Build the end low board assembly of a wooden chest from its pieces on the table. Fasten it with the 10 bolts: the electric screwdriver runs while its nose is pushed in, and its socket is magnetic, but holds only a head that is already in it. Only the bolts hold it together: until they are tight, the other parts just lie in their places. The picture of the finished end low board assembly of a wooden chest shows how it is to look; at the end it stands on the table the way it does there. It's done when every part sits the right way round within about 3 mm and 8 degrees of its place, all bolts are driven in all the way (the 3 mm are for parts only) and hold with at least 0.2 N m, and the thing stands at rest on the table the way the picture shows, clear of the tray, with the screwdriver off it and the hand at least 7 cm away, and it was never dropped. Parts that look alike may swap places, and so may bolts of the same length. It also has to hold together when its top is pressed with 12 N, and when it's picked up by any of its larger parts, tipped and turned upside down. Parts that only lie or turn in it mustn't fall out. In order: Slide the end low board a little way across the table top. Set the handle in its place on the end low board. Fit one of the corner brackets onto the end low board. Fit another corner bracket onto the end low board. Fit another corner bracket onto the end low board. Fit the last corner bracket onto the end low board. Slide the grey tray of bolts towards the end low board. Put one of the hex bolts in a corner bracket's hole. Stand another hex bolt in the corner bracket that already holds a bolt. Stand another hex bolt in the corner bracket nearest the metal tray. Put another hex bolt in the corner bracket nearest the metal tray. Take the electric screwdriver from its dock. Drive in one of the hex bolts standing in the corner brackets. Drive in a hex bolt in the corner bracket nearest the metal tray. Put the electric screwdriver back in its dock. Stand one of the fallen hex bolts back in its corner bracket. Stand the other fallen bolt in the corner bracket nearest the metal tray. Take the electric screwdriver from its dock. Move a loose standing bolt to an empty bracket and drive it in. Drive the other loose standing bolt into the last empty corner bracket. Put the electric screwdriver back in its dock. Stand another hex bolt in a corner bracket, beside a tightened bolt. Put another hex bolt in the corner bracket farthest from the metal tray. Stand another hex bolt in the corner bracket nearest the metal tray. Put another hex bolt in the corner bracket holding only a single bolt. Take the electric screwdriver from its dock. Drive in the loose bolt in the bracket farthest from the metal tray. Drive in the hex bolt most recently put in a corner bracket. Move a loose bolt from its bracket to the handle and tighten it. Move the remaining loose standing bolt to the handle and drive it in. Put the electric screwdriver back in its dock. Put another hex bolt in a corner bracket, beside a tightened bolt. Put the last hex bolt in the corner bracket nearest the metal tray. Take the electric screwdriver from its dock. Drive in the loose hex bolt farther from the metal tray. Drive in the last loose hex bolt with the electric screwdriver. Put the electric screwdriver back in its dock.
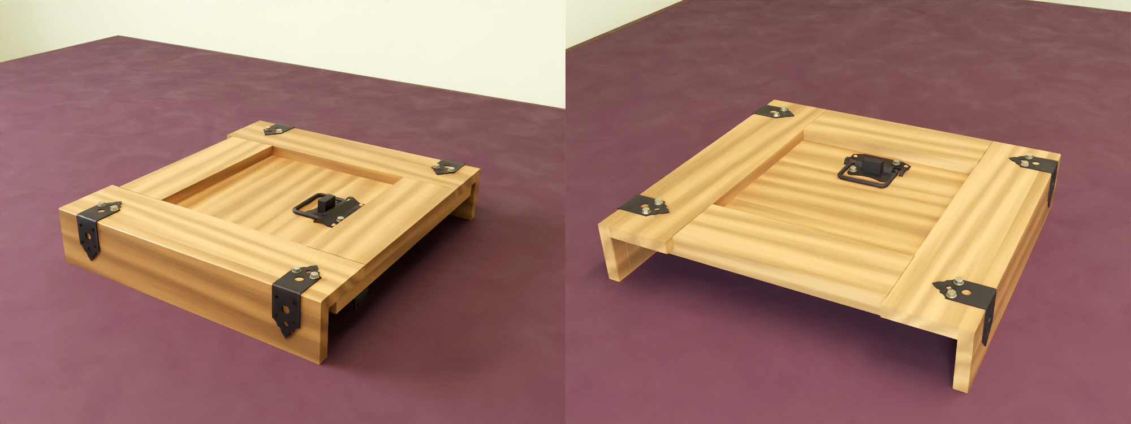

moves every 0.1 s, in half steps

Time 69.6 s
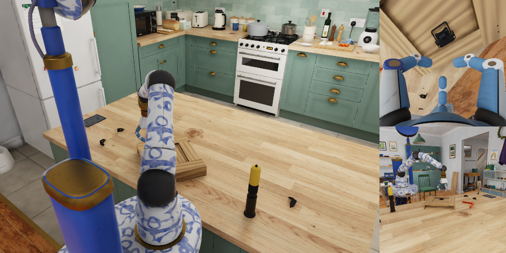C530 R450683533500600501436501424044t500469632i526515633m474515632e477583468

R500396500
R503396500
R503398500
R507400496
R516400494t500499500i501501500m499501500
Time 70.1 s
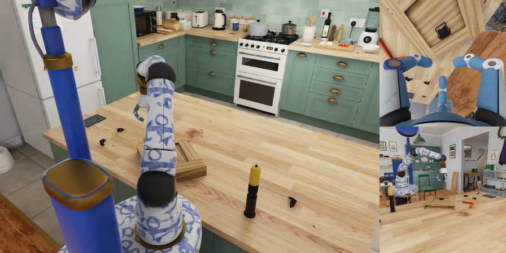C530 R451656532500600501435501424044t500469632i526515633m474515632e478574460

R540422482499510499500
R569456469499522499500t500498501i502501501m498501501
R587482458500528500500m498501501
R592494455500530500500t500499501
R591500454497528500500t500498502i502501502m498501502
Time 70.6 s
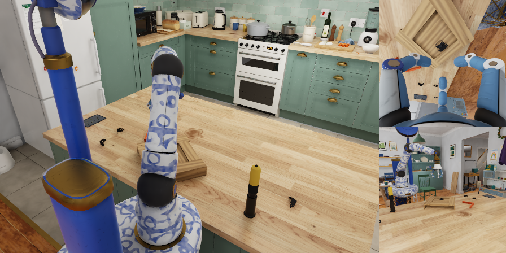C530 R470647523500600501421501439048t500468633i528516634m472516633e484565448

R592500453497528500500i501501501
R592500453500528500500t500498502i503502503m498502503e513476455
R592498453499528499500i501501501m499501501
R590500452499526499500t500498503i503501503m498501503
R591500454499528499500t500499501i501500500m500500501
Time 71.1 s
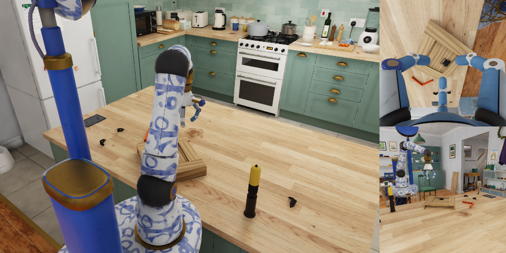C530 R494648511500600501408501461055t500465637i531518637m469518637e489559436

R592498453499528499500t500497503i503501503m497501503
R592498453497528500500t500498502i500500501m499500500
R592498453499526499500t500497504i503502504m497502504
R594500454500526500500t500499502i499500500m500500501
R592500453500528500500t500497503i503502504m497502504
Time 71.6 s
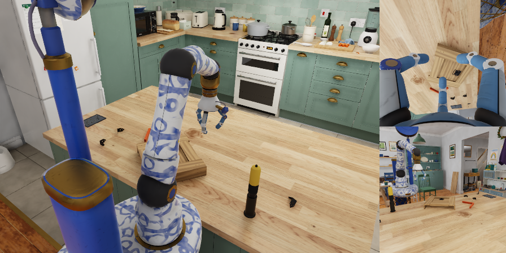C530 R519647500500600501401500486060t500462641i533519639m467519640e493556429

R594502454499528499500t500499501i500500501m501500500
R594500454499526499500t500497503i503502504m497502504
R594498454499526499500t500500499i500500501m500500501
R591500454500528500500t500497503i503502504m497502504
R590502452500528500500t500499501i500500501m500499500
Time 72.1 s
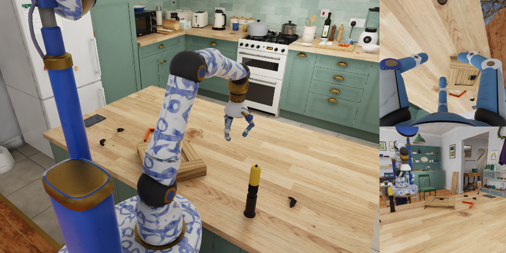C530 R543647488500600500401500512067t500459643i536521644m464521644e500557427

R590502452499528499500t500496504i503502503m497502503
R590500452499528499500t500499502i501500502m499501502
R591500454500528497500t500497502i503502502m497502503
R594498454500528497500t500500501i500500501m499500501
R592500455499526499500t500497501i503502501m497501501
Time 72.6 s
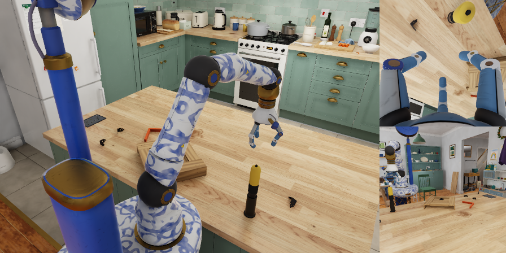C530 R568647476501600500407501537073t500456646i539522646m461522646e509560427

R591502454500526500500t500499500i500500501m500500501
R592502453501528499500t500496500i503502500m497502500
R594498454500528497500t500499500i501500500m499501500
R591500457499528499500t500496500i503502500m497502500
R589508458499528499500
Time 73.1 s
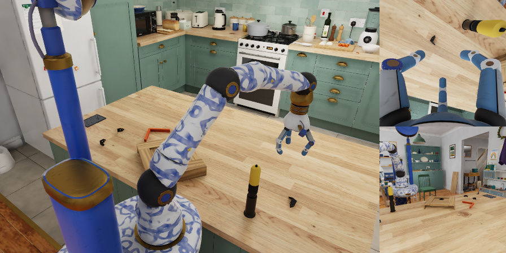C530 R593648465500600499419501559080t500452647i541524647m458524647e523569428

R571536464501522499500t500498500m498501500
R543568476501514499500
R519590485e519522512
R506600492
R499602496
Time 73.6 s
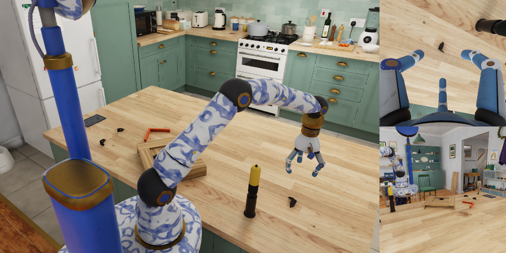C530 R602668460500600500425500566083t500450647i542525647m457525647e533577430

R499606499
R499602501
R498598504
R499588501
R500576500
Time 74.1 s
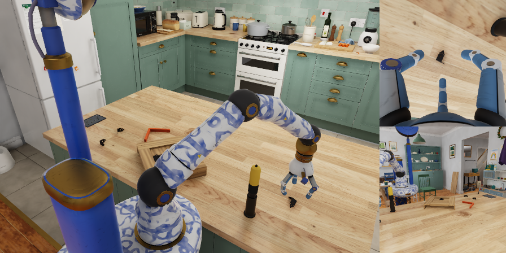C530 R602694461500600499425501566083t500450647i542525647m457525647e539586433

R503558500
R503540500
R501522499
R500508500
hold
hold
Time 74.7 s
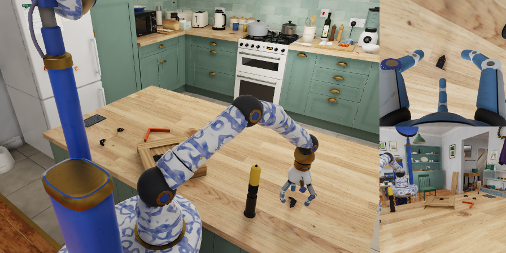C530 R602702461501600500425501566083t500450647i542525647m457525647e542591434

hold
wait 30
R500500500500502500500
R507502505500508500500
R514506509500518500500
R519508515500528500500
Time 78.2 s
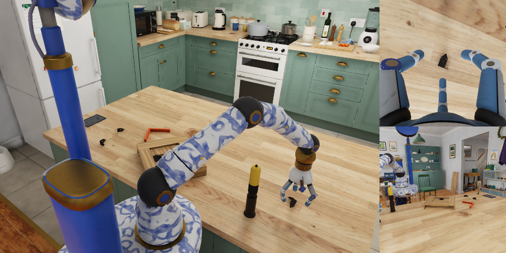C530 R604703462501600500429501571083t500450647i542525647m457525647e543593435

R525508518500536500500
R528510518499538499500
R526510519500538500500
R522508518501532499500
R518508513501526499500
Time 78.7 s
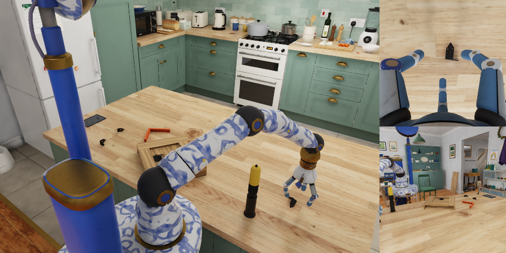C530 R612705468501600499458501591083t500450647i542525647m457525647e546602439

R514510509501518499500
R510512507500510500500
R506516503
R504518502
R506516500
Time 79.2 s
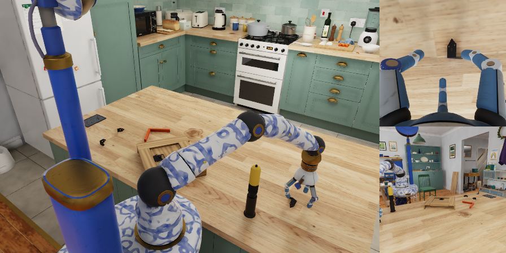C530 R614709469500600499464501593083t500450647i542525647m457525647e547608440

R506514500
R507508499
R509502497
R507500499
hold
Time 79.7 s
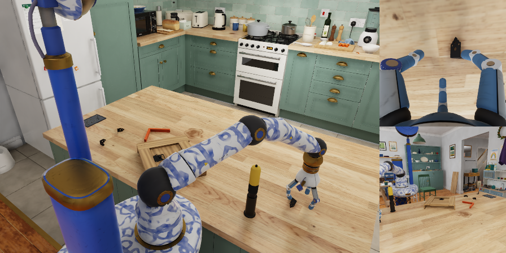C530 R616711469500600499464501593083t500450647i542525647m457525647e549611439

hold
hold
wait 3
R504498499
R507498499
R507500499
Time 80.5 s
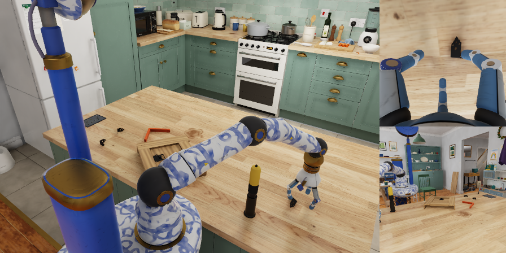C530 R617711469500600499464501593083t500450647i542525647m457525647e549612439

R507500499
R507500499
R509500497
R509498497
R509498497
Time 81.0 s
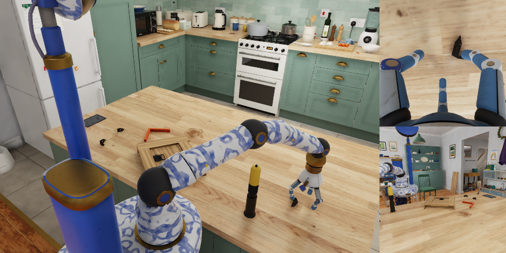C530 R619711469500600499464501593083t500450647i542525647m457525647e550614438

R507500499
R507500499
R506498497
R504492499
R503486500
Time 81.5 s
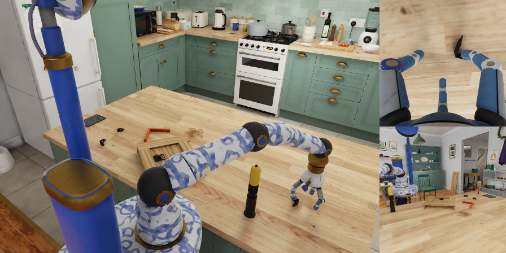C530 R620710468500600499464501593083t500450647i542525647m457525647e551616438

R497484500
R492484497
R480484494
R465484489
R455486487
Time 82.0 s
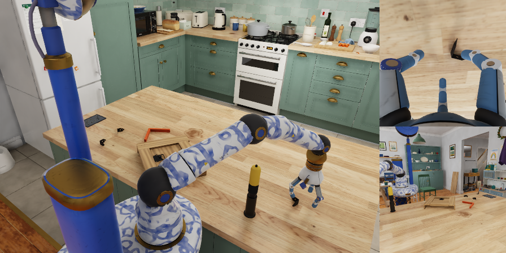C530 R618706467501600499464501593083t500450647i542525647m457525647e548607438

R451486485e469440507
R451488485
R454486488
R468490489
R485494495
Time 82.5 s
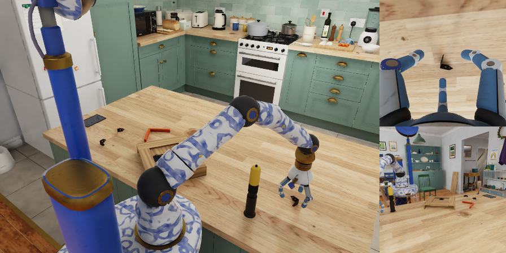C530 R605703463501600500464501593083t500450647i542525647m457525647e541593438

hold
hold
hold
hold
R500500500
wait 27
R501500501500504500500t500501500i499499500m501499500
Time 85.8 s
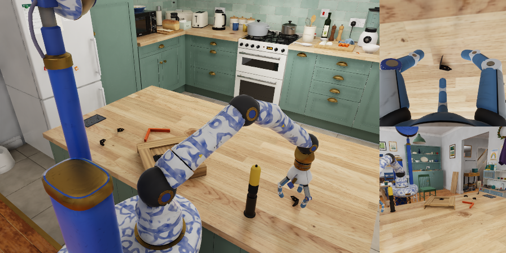C530 R604703463500600499464501593083t500450647i542525647m457525647e541593438

R506502503500514500500t500509499i489494498m511494498
R508506503500524500500t500517497i479488495m521488495
R511508506500532500500t500529492i466480487m534480487
R512508508500538500500t500527491i470483486m530483487
R517508506500546500500t500523488i476486483m525486484
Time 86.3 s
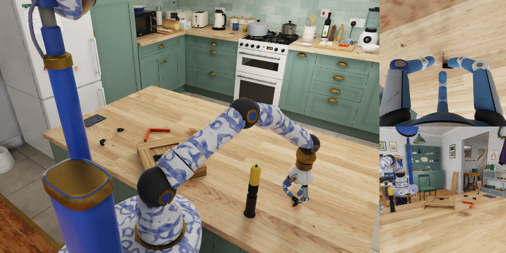C530 R607704465500600499483501599029t500473642i517510640m482510640e542597440

R518508508501550499500t500487501i513507495m487507495
R518510508500550497500t500486498i519511500m481511499
R517508509499544499500t500490498i515509502m485509501
R514506506500538500500
R511506503500532500500t500498496i498499500m502499500
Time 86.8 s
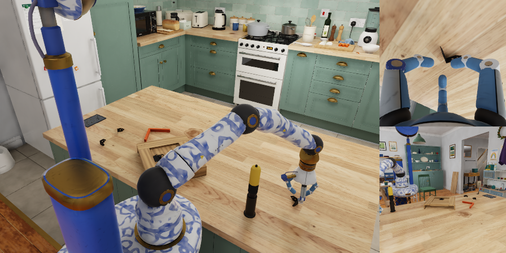C530 R614706467500600499529501596036t500473634i522512632m478513632e544603443

R510504502501524499500t500502498
R506504503501516499500t500505498i499500499m501500499
R504502502500508500500t500509498i496498498m504498498
Rt500511496i490495494m510495494
Rt500512494i486492491m514492491
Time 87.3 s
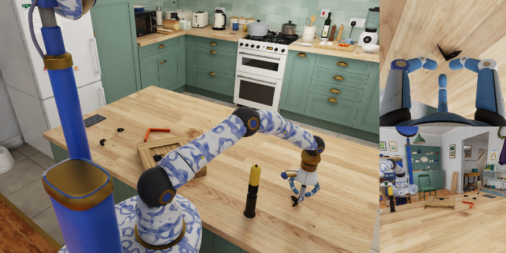C530 R616707467500600499542501591024t500481631i517510630m482510630e544606444

Rt500496502i503501502m498501502
hold
hold
hold
Rm498501501
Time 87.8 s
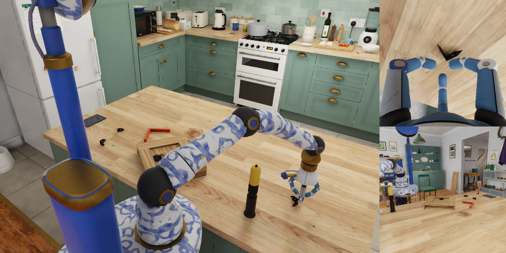C530 R616707467500600499541501591029t500477632i520511632m481511632e544606444

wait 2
R497500500
R489512500
R483526499
R486536499
R490540498
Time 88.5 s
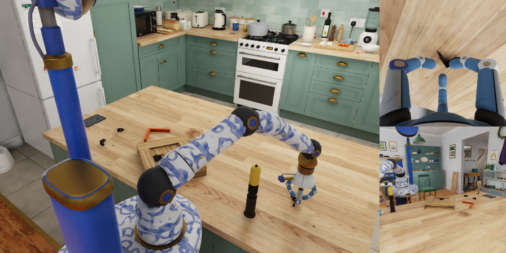C530 R613711467500600499541501591030t500477633i520511632m480511632e544606444

R496534498
R499526499
hold
R500504500
R500500500
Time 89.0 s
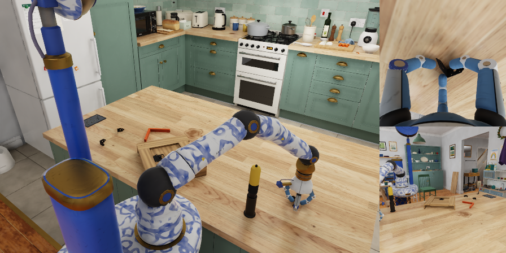C530 R613718467500600499541501591030t500477633i520511632m480511632e545609445

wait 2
Rt500503500i498500500m502499500
Rt500506500i496498500m504498500
hold
Rt500504500i496498500m504498500
Rt500503500i496498500m504498500
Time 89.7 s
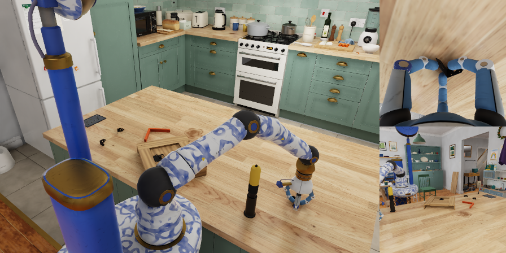C530 R613718467500600499541501591021t500483633i516509632m484509632e545609445

Rt500503500i496498500m504498500
Rt500504500i496498500m504498500
Rt500504500i496498500m504498500
Rt500504500i496498500m504497500
Rt500504500i496498500m504497500
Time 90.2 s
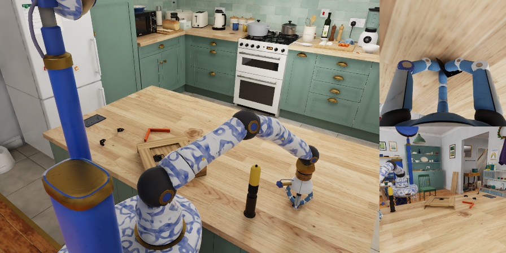C530 R613718467500600499541501591009t500488633i511507632m489506632e545609445

Rt500504500i496497500m504497500
Rt500505500i496497500m504498500
Rt500505500i500499500m505498500
Rt500501499i498499499m502499499
Rt500502497i495497496m504498496
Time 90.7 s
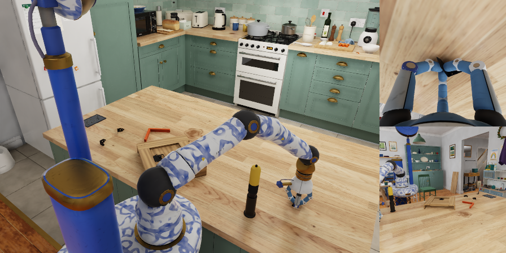C530 R613718467500600499541501591001t500492634i509505633m493504634e545609445

Rt500503496i493496495m506497494
hold
R500496500t500505497m507497495
R500476500
R500452500i493496495
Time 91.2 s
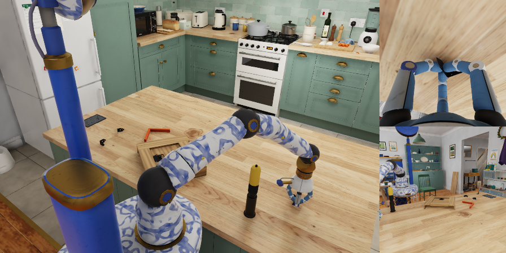C530 R613714467500600499541501591000t500492632i508505632m493504632e545608445

R493428504500502500500
R480416508500504500500e467444506
R460432515500518500500
R438462525499536501500
R418484532499546501500
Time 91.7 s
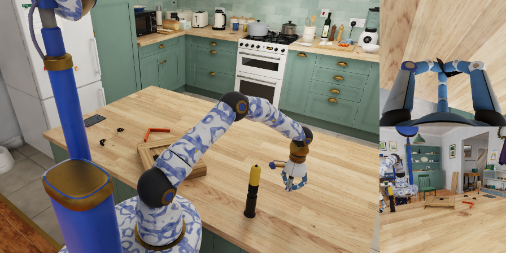C530 R603699471501600499557500582000t500492632i508505632m493504633e535594447

R407494537500548500500
R401498537501548501500
R402500536500548503500
R405500533499548501500
R401498534499548501500e425474531
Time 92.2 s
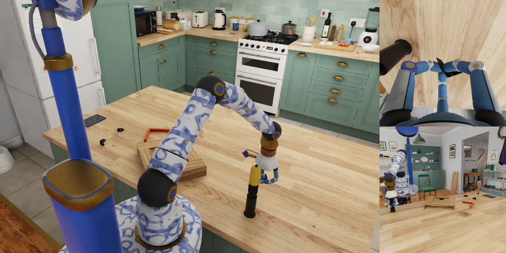C530 R578699479501600499588500548000t500492632i508505632m493504633e517583455

R401498534499548501500
R405498536500548500500
R405498536501550501500
R405496539500548503500
R404496537499548501500
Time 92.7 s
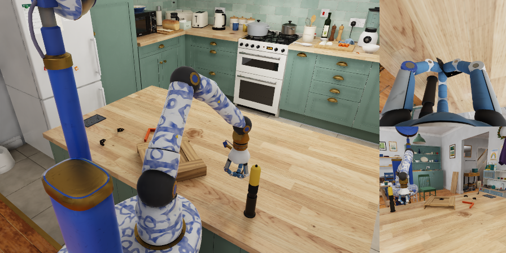C530 R553698488500600499600500505000t500492632i508504632m493504633e497578460

R402494536500548500500
R399496539501548501500
R399498539500548503500e419502510
R402500536499548501500
R404500535500548500500
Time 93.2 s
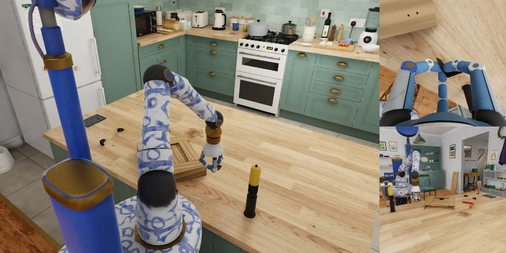C530 R529697495500600500594500465000t500492632i507504632m493504633e475577462

R415500532500542500500
R428498528500536500500
R444498522501528501500
R460498515501522501500
R478500509
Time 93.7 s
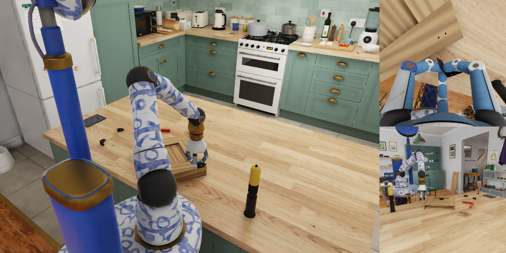C530 R510697501500600500578500437000t500492632i507504632m493504633e462578461

hold
hold
hold
hold
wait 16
R500500500499502501500
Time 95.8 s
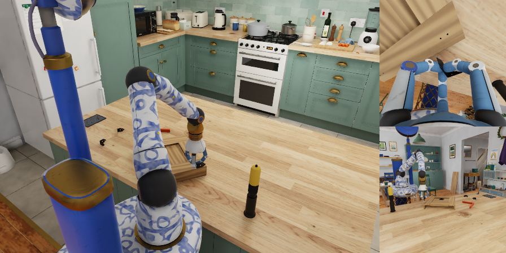C530 R510697501499600500578501437000t500492632i507504632m493504633e461578461

R504500507497502508500
R508504514495500515500
R513506523492498524500
R515508527490500528500
R515508527489500529500
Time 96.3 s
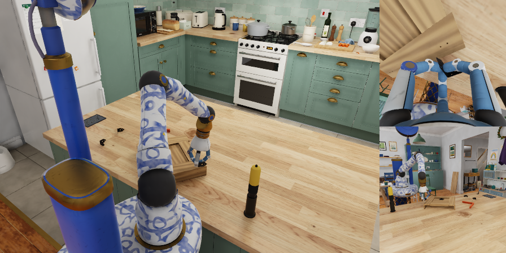C530 R511699506482598493577510436000t500492632i507504632m493504633e471584468

R512506525490500528500
R509506519493500522500
R507508513497500517500
R503512509
R500518506
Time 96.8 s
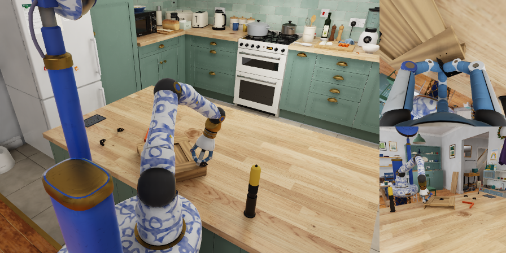C530 R512702510467594488575518436000t500492632i507504632m493504633e481592474

R498516504
R500514503
hold
R500504500
R500500500
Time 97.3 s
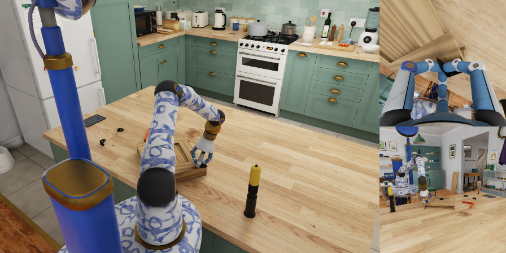C530 R512705510467594488575518436000t500492632i507504632m493504633e482594475

hold
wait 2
R499500501
R497500503
R497502500
R499504499
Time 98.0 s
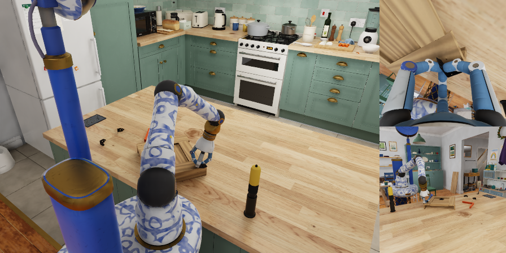C530 R511705511467594488575518436000t500492632i507504632m493504632e482595475

R500504500
R500500500i494496496
hold
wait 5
Rt500504497i494497496m506497496
R500500500500500497500t500502499i497498498m503499498
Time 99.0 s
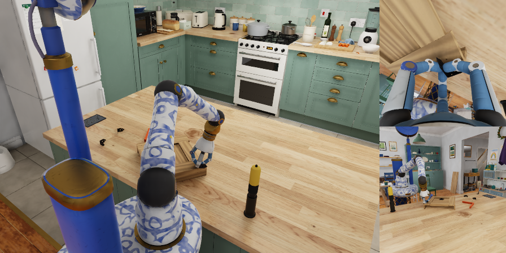C530 R511705511467594488575518436000t500492632i507504632m493504633e482595475

R500498500503500492500t500499500i501500500m499500500
R500498500503500489500m499501500
R499500499505500487500i499500500m500501500
R501500499505500487500i500500499m500501500
R500498500505500487500t500499500m499501500
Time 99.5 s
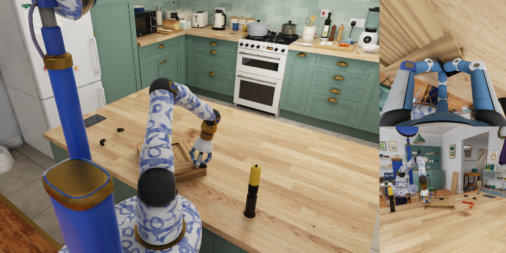C530 R512705511476597492576513436003t500491633i509505633m492504633e477592473

R500500500503500489500t500492500i506504500m493504500
R499500499503500489500
R499500499505500487500i506503500
R499500499505500487500t500499500i502501500m499501500
R499502499505500487500t500496500i505502500m496503500
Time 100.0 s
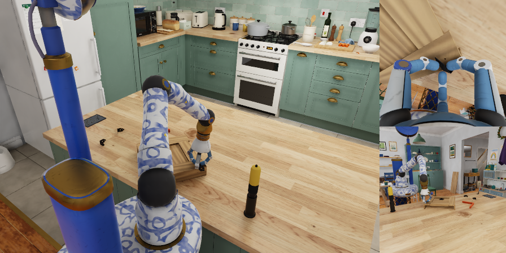C530 R513705511487599496577508437017t500483633i515509632m486508633e472589471

R499502499505500487500t500497500i503502500m497502500
R499502499505500487500t500494500i505503500m494503500
R499502499505500487500t500498500i502502500m497501500
R500498503503500489500t500495500i505503500m495503500
R503496503502500493500t500491501i507504500m493504500
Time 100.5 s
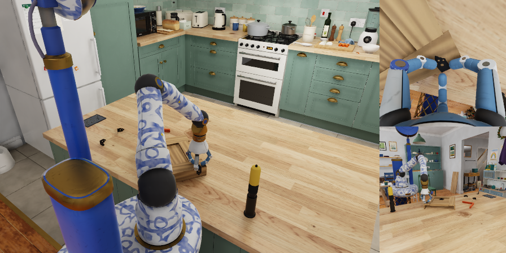C530 R513705511498600500577502437029t500478633i520512632m481511633e466587470

R503488503t500492500
R503478500
R503480500
Rm499501500
hold
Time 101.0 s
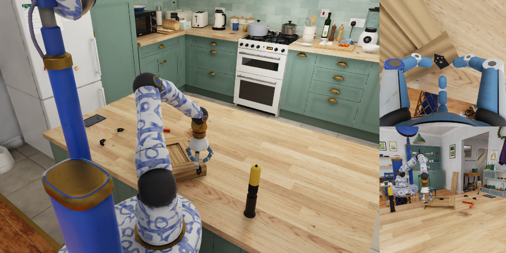C530 R514702511499600500578501437044t500470633i526515633m474515633e465586468

hold
hold
hold
R500498497500496500500
R503498494500488500500
R505496490500478500500
